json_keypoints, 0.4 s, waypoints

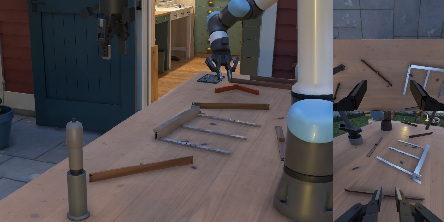R 440 -278 124, -34 68 -64, 89 45 1, 28. L 594 311 293, 0 1 -100, 0 -100 -1, 85. Camera 13 1418 513, 35 -89 -29, -93 -37 1
{"right": {"points": [481.0, -360.3, 201.3, 418.4, -289.0, 123.9, 461.5, -267.2, 124.2]}, "left": {"points": [594.4, 310.5, 412.6, 594.2, 258.5, 292.3, 594.2, 363.9, 292.9]}}

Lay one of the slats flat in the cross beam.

{"right": {"points": [451.8, -381.3, 128.3, 395.6, -296.8, 59.8, 441.1, -280.4, 59.8]}, "left": {"points": [594.5, 310.2, 412.7, 594.2, 258.5, 292.3, 594.2, 363.9, 293.1]}}
